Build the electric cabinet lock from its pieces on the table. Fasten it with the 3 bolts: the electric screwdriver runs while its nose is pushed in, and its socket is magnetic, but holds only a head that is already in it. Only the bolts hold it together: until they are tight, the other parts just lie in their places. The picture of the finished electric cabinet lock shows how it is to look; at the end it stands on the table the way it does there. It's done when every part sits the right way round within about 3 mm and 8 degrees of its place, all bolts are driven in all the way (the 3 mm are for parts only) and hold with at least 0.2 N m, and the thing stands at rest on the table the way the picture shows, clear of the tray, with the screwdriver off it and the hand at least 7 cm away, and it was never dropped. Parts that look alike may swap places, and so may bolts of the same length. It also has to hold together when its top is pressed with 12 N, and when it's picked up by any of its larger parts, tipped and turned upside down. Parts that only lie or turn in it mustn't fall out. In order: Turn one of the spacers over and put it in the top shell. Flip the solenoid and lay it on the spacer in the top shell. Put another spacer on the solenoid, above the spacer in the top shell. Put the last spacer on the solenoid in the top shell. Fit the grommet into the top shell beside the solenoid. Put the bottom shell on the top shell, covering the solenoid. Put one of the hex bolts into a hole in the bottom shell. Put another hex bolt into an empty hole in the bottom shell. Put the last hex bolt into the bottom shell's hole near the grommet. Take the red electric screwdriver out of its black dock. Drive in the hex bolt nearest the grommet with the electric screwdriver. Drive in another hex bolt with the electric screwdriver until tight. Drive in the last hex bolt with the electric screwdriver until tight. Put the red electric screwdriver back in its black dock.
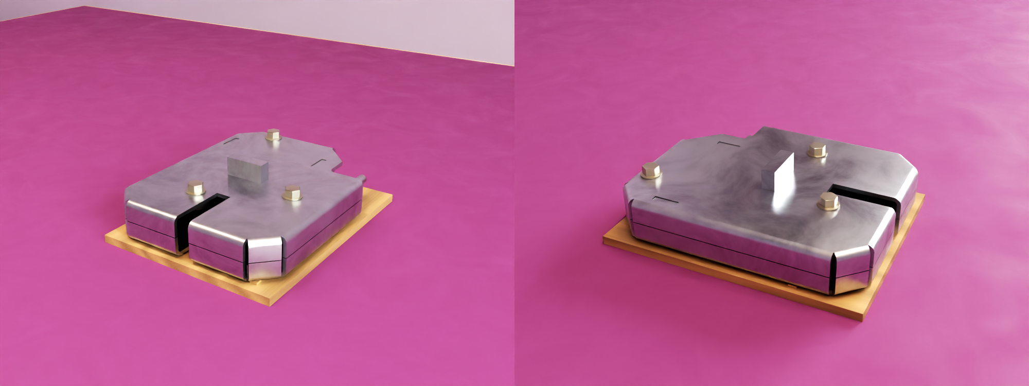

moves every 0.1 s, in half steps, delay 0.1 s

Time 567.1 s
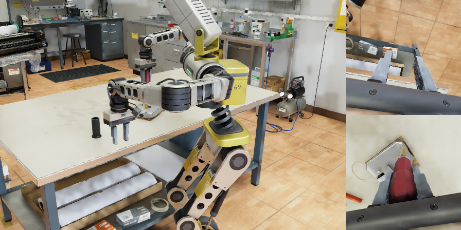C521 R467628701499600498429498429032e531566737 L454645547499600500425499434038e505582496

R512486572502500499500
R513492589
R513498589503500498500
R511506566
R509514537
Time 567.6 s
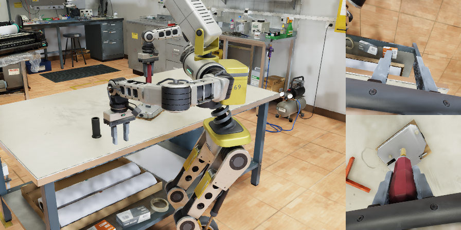C521 R470626719500600499429499429032e540563734 L454645547499600500425499434038e505582496

R505510516
hold
R500498500
hold
hold
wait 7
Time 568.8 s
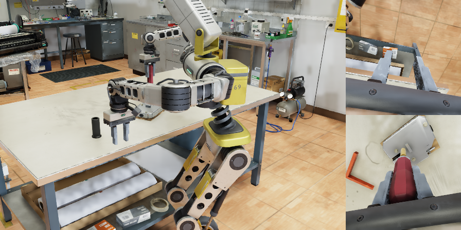C521 R471628724501600500429500429032e541562734 L454645547499600500425499434038e505582496

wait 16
R504500502
R517504513503500501500
R526506519504500500500
R521508515
R510510508
hold
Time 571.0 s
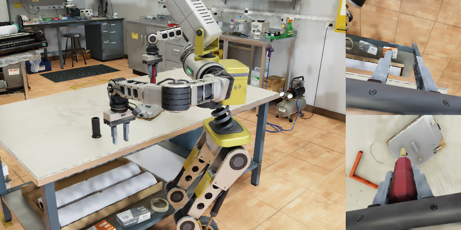C521 R475631727501600502429502429032e545561732 L454645547499600500425499434038e505582496

hold
hold
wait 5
R500500500
R501502502
R501502502
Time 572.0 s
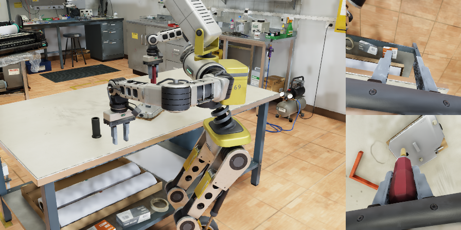C521 R476632728501600501429502429032e545561732 L454645547499600500425499434038e505582496

R501500502
R501500502
R500502500
R500502500
hold
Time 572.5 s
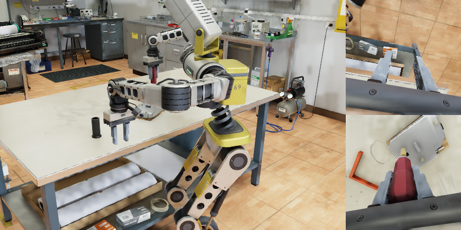C521 R476633728501600502429502429032e545561732 L454645547499600500425499434038e505582496

R500500500
R500502500
R500502500
R500502500
R500504500
hold
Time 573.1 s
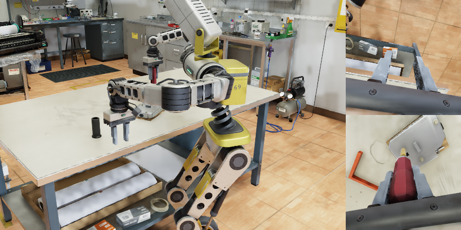C521 R476633728501600502429502429032e545562733 L454645547499600500425499434038e505582496

hold
R500504500
hold
hold
hold
hold
R500504500
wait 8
R500506500
R500504500
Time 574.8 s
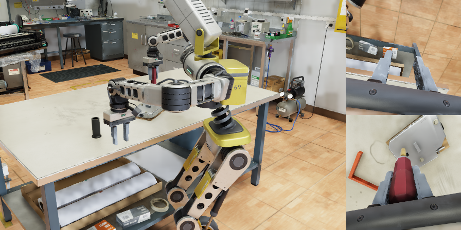C521 R476633728501600502429502429032e545562733 L454645547499600500425499434038e505582496

hold
R500504500
hold
hold
hold
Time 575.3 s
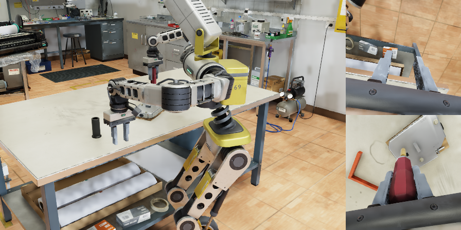C521 R475633728501600502429502429032e545562733 L454645547499600500425499434038e505582496

hold
hold
hold
hold
hold
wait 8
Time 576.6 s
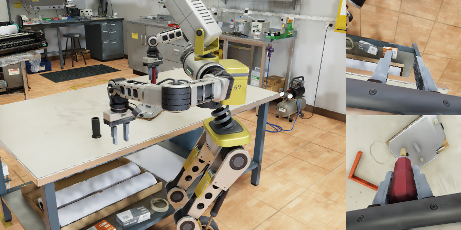C521 R475633728501600502429502429032e545562733 L454645547499600500425499434038e505582496

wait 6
Re484454479
hold
hold
hold
hold
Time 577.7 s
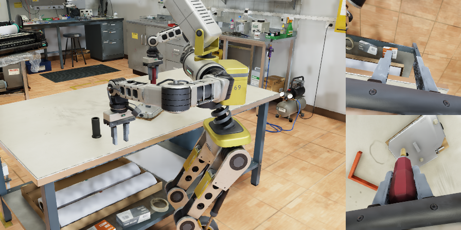C521 R475633728501600502429502429032e543556730 L454645547499600500425499434038e505583496

hold
hold
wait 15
R501502502
R501494502
R500484500
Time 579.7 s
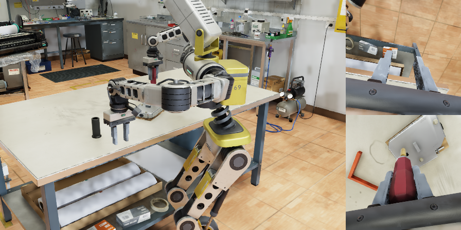C521 R476633728501600501429502429032e543556730 L454645547499600500425499434038e505583496

R499476498
R496470493
R485470483
R479478478498500501500
R481498481
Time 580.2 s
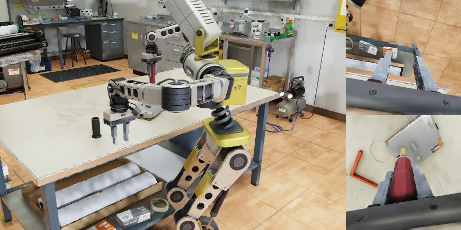C521 R473627725501600501429501429032e542555730 L454645547499600500425499434038e505583496

R488510489
hold
hold
hold
hold
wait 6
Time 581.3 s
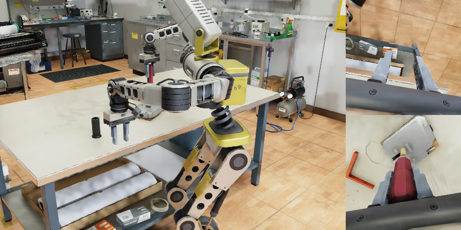C521 R471628724501600501429501429032e540556731 L454645547499600500425499434038e505583496

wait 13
R507502507
R519508519502500499500
R523510521
R516512514502500499500
R507512507
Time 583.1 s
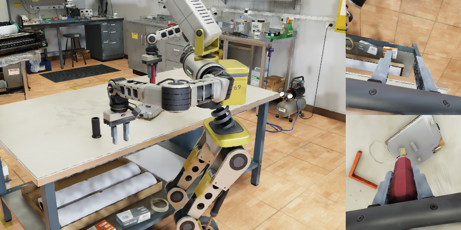C521 R475631727501600502429502429032e543555730 L454645547499600500425499434038e505583496

hold
hold
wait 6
R500500500
R500504500
R500504500
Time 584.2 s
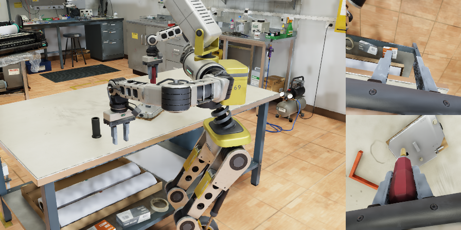C521 R475632728501600502429502429032e543555730 L454645547499600500425499434038e505583496

R500502500
R500502500
R500502500
R500504500
hold
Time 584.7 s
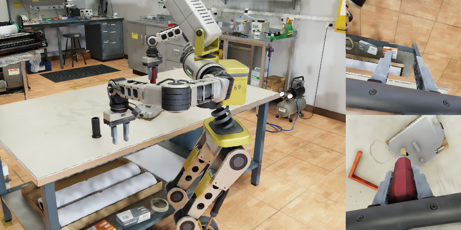C521 R475633728501600502429502429032e542556730 L454645547499600500425499434038e505583496

R503504501
R503504501
hold
R500506500
hold
hold
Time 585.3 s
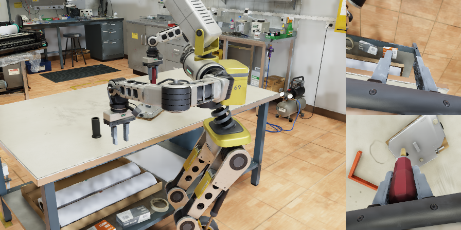C521 R475633728501600502429502429032e543556730 L454645547499600500425499434038e505583496

hold
hold
hold
R500500500
R502502499
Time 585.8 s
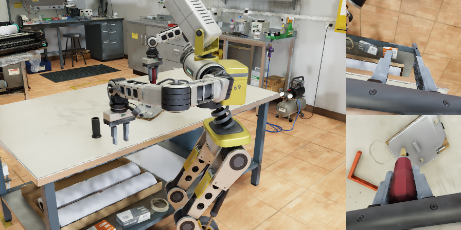C521 R475634728501600502429502429032e542556730 L454645547499600500425499434038e505583496

hold
R500504500
hold
R500504500
hold
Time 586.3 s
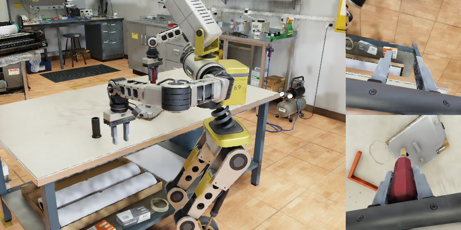C521 R475635728501600502429502429032e542556730 L454645547499600500425499434038e505583496

R500506500
hold
hold
hold
hold
hold
